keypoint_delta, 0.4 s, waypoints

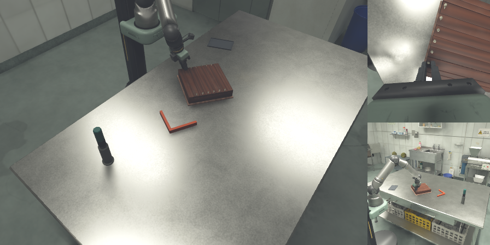R 8 868 1153, 28 95 12, 57 -6 -82, 11. Base. Camera 933, 0 75 66, 100 0 0

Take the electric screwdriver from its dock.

R493468489500501499501500481
